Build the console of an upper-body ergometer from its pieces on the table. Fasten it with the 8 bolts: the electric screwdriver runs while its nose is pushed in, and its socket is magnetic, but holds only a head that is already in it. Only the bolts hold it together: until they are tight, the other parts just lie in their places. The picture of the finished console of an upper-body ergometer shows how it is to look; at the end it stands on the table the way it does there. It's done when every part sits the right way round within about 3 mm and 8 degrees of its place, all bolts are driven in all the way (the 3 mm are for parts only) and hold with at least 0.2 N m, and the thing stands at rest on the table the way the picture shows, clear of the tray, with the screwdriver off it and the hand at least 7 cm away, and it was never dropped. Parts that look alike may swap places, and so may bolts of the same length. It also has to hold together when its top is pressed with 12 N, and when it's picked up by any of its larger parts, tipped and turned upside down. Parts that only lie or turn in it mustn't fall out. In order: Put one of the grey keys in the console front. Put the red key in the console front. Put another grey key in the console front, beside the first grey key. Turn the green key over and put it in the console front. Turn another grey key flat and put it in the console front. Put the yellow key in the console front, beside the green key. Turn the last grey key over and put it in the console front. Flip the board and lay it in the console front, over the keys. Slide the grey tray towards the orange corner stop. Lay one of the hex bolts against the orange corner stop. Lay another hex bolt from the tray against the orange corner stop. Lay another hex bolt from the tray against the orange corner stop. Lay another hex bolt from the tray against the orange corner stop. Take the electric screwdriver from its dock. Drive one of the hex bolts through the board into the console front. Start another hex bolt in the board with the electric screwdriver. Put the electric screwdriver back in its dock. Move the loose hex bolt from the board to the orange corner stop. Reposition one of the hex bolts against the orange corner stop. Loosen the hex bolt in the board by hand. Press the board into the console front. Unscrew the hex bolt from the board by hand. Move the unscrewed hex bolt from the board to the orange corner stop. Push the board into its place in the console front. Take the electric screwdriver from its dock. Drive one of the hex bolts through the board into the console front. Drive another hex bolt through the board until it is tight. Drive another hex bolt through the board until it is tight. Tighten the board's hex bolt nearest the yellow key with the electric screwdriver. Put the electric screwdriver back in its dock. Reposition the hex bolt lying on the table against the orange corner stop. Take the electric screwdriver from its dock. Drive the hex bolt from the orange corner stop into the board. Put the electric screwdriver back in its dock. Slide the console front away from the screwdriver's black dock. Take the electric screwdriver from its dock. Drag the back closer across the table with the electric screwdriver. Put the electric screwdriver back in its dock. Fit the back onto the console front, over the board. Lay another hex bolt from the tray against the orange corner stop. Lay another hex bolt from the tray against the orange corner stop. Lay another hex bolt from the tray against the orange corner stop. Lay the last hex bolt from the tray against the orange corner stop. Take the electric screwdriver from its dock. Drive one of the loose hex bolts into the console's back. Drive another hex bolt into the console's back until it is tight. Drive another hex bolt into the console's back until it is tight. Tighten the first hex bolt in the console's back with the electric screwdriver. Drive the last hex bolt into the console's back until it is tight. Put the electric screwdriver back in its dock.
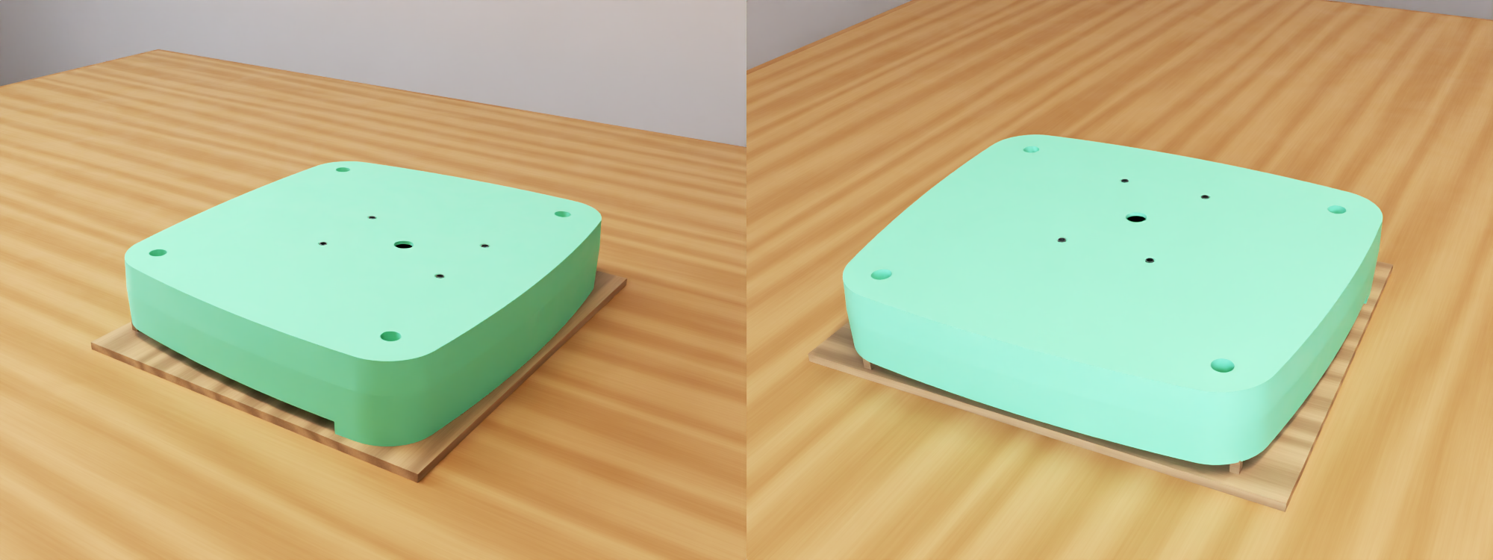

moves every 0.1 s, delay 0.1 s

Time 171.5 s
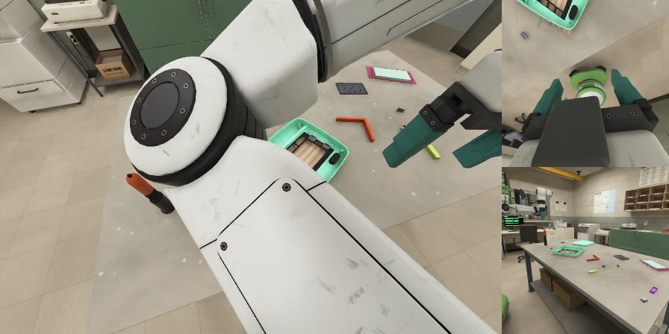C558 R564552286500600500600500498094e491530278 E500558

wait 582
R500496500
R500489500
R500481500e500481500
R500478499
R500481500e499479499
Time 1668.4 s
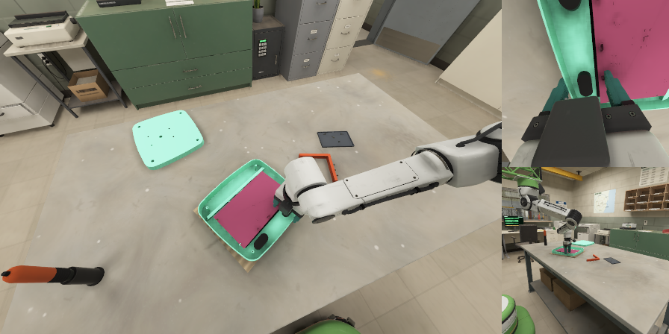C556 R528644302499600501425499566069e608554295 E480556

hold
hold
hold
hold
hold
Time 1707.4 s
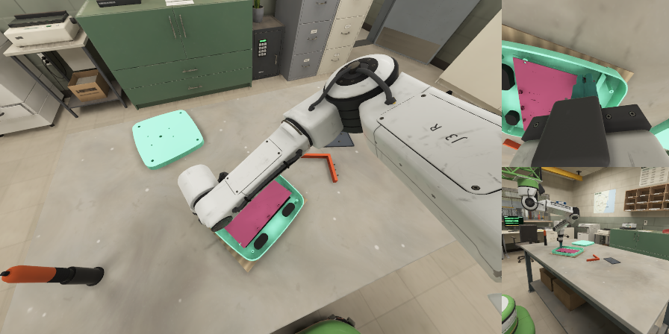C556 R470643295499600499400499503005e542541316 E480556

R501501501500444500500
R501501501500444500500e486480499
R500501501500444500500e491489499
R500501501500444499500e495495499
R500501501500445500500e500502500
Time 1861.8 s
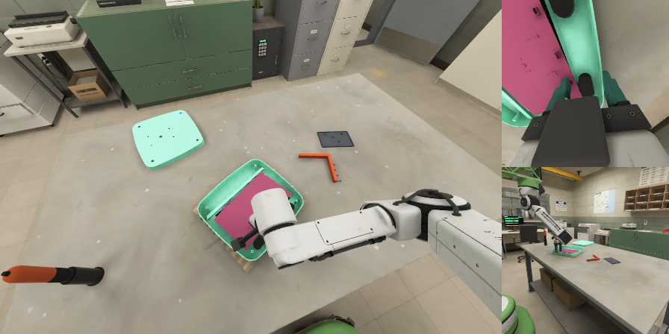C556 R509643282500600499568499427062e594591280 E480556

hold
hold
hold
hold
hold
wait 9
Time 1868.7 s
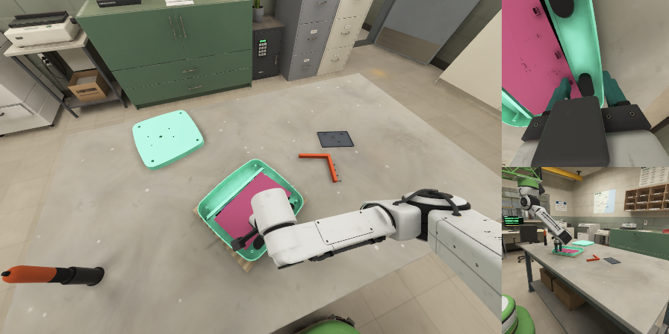C556 R509643282500600499568499427062e594591280 E480556

hold
hold
hold
hold
hold
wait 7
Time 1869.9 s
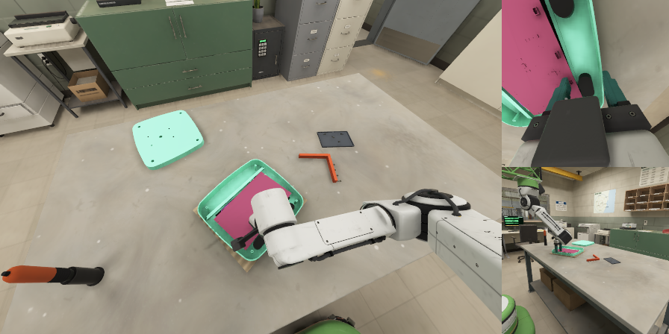C556 R509643282500600499568499427062e594591280 E480556

hold
hold
hold
hold
hold
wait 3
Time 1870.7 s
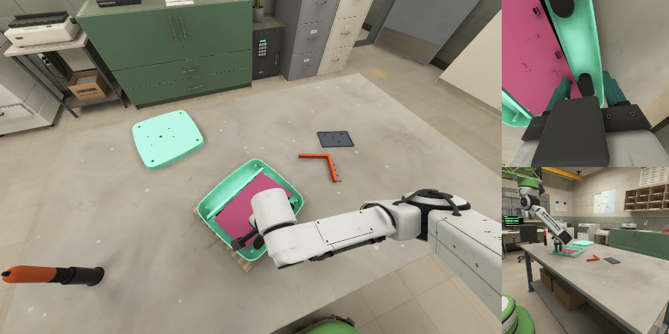C556 R509643282500600499568499427062e594591280 E480556

hold
hold
hold
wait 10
R499499501501500501514
R499499501501500501512
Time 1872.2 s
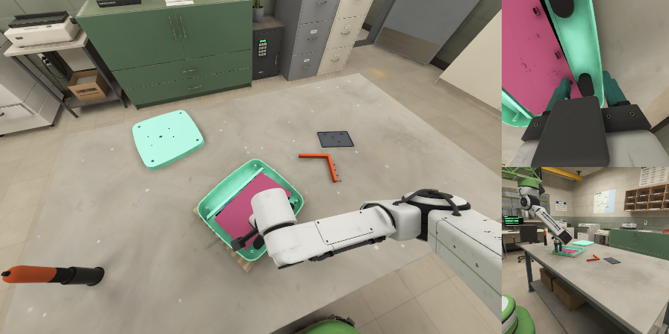C556 R509643282500600499568499427062e594591280 E480556

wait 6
R500500500
hold
hold
hold
R500498500
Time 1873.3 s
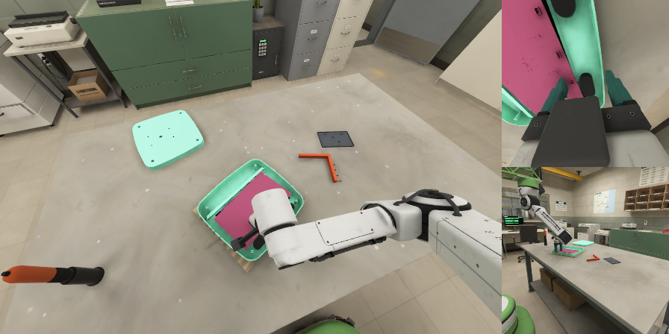C556 R509643282500600500568500427074e594591280 E480556

R500493500
R500488500
R500485500
R501487499
R501492499
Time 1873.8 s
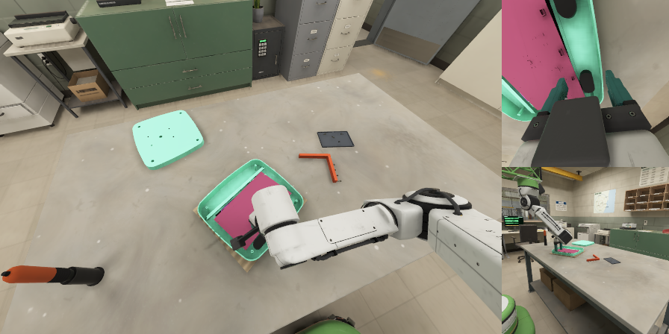C556 R509638282499600500568500427074e594590281 E480556

hold
hold
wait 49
R500500500500500500460
R499499503500495500460
R499499507500487500460
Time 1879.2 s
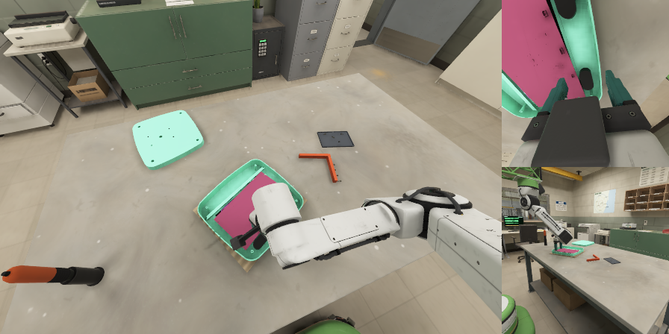C556 R509637282500600500568500427074e594590281 E480556

R499499511500478499500e500481518
R499499515500471500500
R499499517500468500460
R500500516500467500466
R501500514500466500500e501473520
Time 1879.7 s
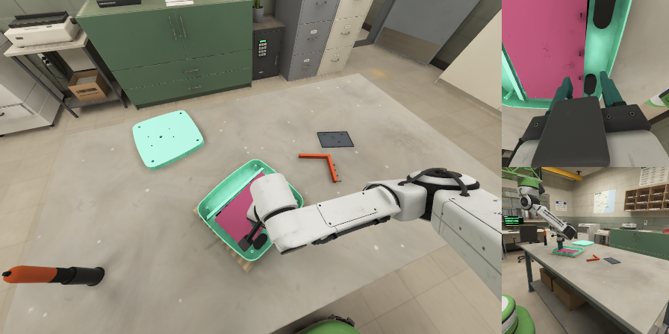C556 R509637288500600500591500459049e594581290 E480556

R502499513500466500500
R502499511500466500500
R503499509499467500500
R505499508500467500500
R506499506500466500500e502474511
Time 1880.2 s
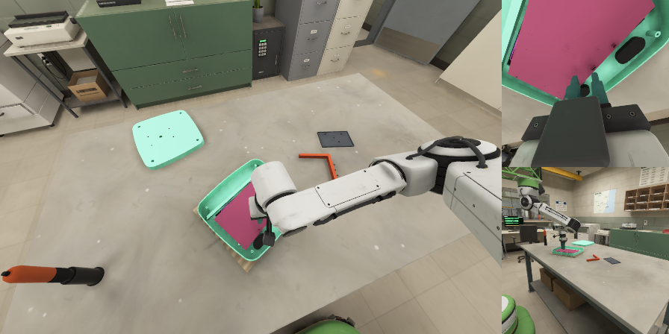C556 R509637294500600500598500519024e594568298 E480556

R506499505500467500500
R506499505500469500500
R505500504500474500500
R504499503500481500500
R502499501500489500500
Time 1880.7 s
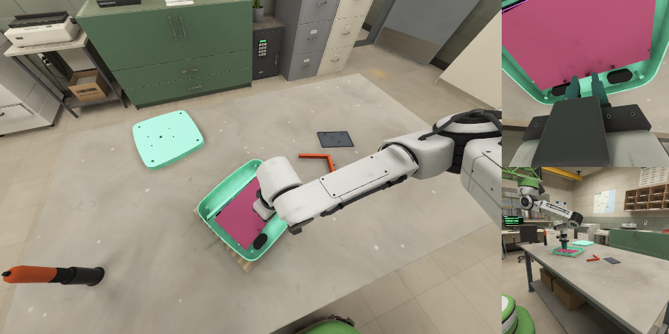C556 R512637297500600500570500571024e595555303 E480556

hold
hold
R500500500
hold
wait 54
R500502500500500500496
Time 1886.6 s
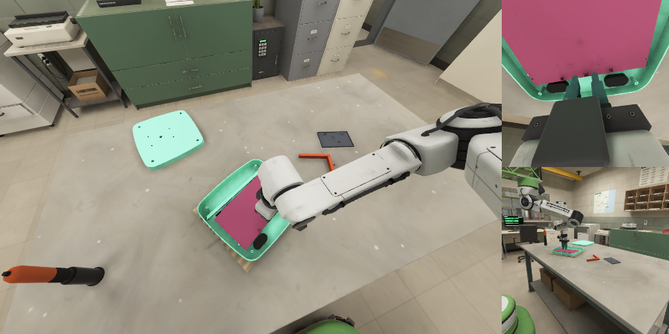C556 R513637297500600500566500575024e595555303 E480556

R501508500
R501513500499500500500e499504499
R502514500499500500506
R501512500
hold
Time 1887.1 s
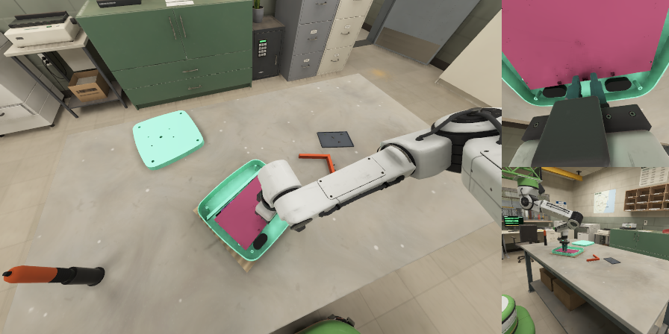C556 R513643297500600499566500575020e595558303 E480556

R500501499
hold
hold
R500500500
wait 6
R500501500
R500503500
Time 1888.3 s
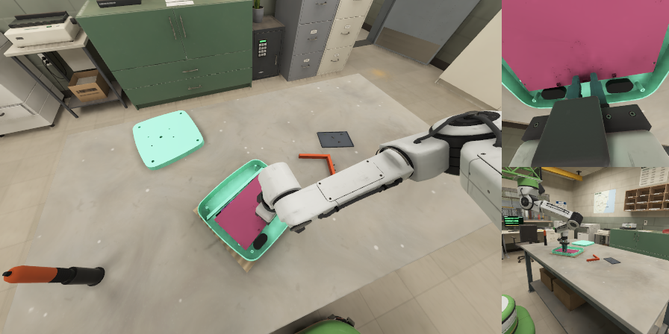C556 R513643297500600499566500575020e595558302 E480556

R500504500
R500504500
R500504500
R500500500
hold
hold
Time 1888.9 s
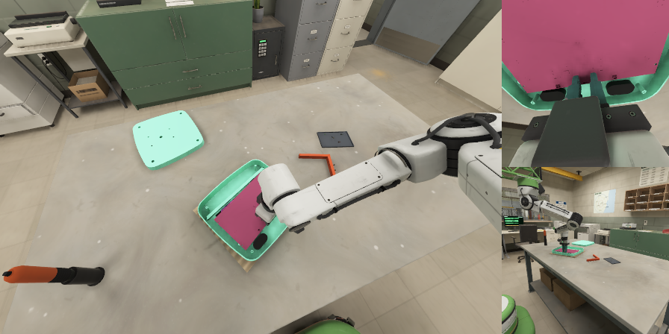C556 R513644297500600500566500575020e594559302 E480556

hold
hold
hold
R500500500500500500480
hold
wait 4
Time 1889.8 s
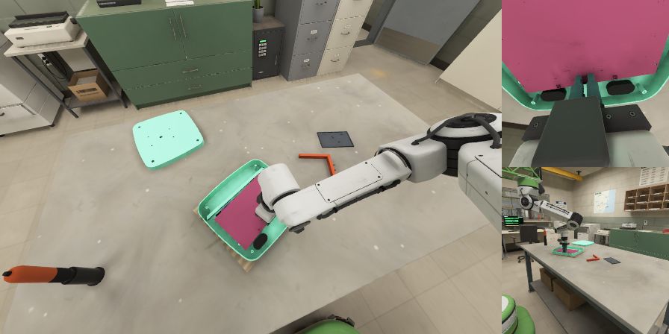C556 R513644297500600500566500575011e594559302 E480556

hold
hold
hold
hold
hold
hold
hold
hold
R501499500
R501498500
hold
hold
R500498500
hold
hold
hold
hold
hold
hold
hold
hold
R500497500
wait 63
R500498500
R500499500
hold
R500499500
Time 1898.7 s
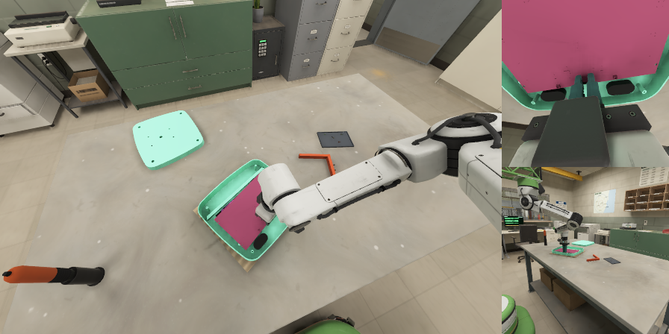C556 R513644297500600500566500575011e595559302 E480556

hold
hold
hold
hold
hold
R500499500500500500515
R500499500500500500507
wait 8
R500500500
hold
R500499500500500500506
R500494500
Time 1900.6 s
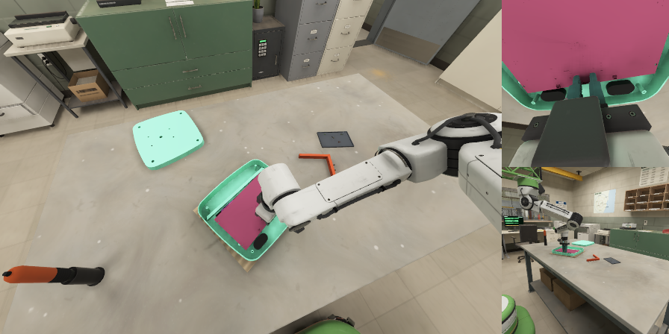C556 R513644297500600500566500575018e595559302 E480556

R500489500
R500487500
R500488500
R500492500
hold
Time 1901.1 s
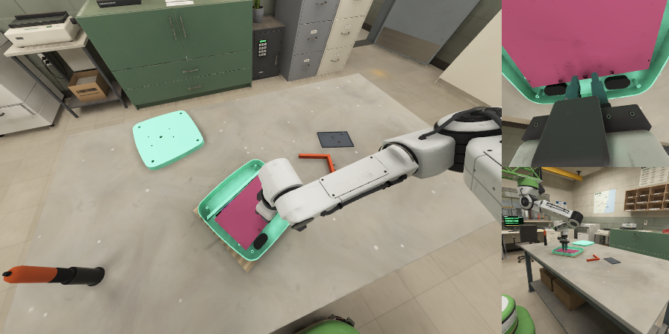C556 R513639297500600500566500575024e595556303 E480556

hold
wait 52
R500500499500498500500
R501499499500491500500
R502499499500482500500
R502499498500473500500
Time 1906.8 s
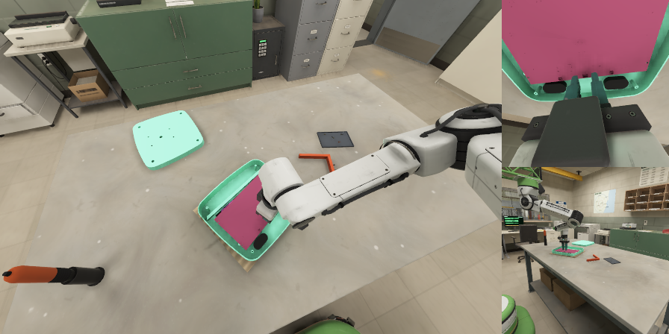C556 R514639297500600500555500583024e595554304 E480556

R503500497500467500500e494479509
R504499498500465500500
R504499497500465500500
R504499496500465500500
R505499495500464500500e492477507
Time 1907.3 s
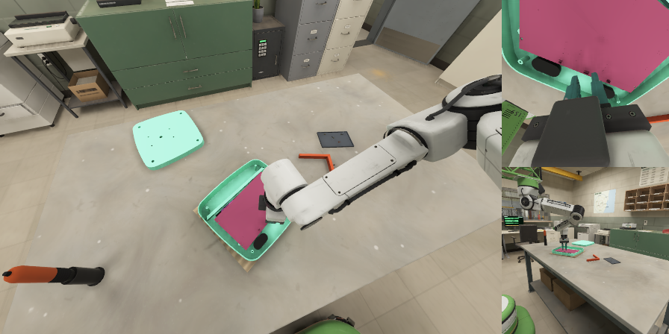C556 R515639296500600500503500600024e592545307 E480556

R505498494500464500500
R506498493500464500500
R507499493499465500500e500490501
R506498494499468500500e504496499
R504499496500475500500
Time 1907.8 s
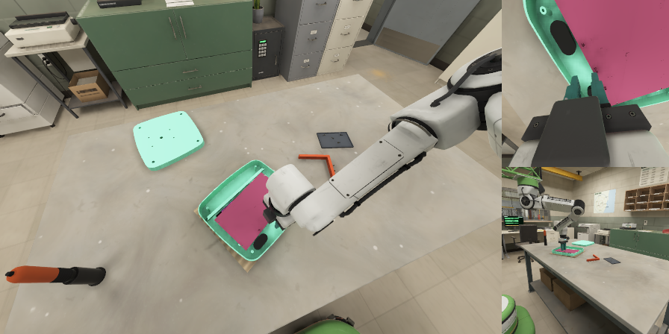C556 R519639290500600499438501578024e591536308 E480556

R503499497500483500500e503501499
R501499498500491500500
R501500499
hold
hold
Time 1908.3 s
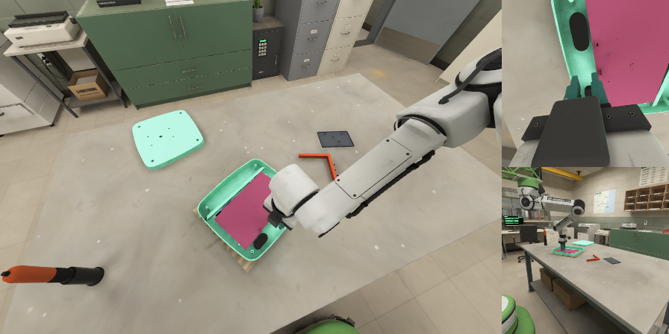C556 R519637291500600500427500568024e591535310 E480556

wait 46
R500502500500500500505
R500509501
R500514501500501501500
R500514501e504517496
R500509500500500500497e504515496
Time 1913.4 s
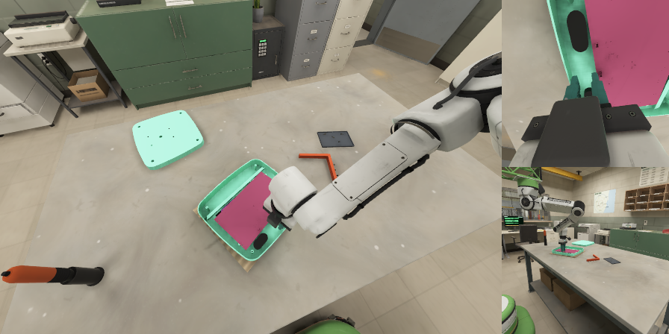C556 R519641292500600500427500569029e591540309 E480556

R500504500
hold
R500500500500500500507
hold
hold
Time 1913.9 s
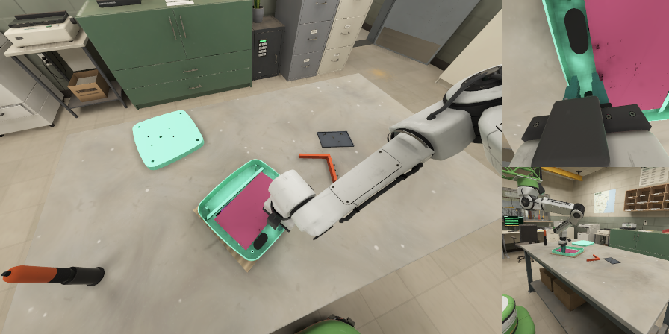C556 R519643292500600500427500568026e592542308 E480556

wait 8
R500501500
R500502500
R500503500
R500503500
R500500500
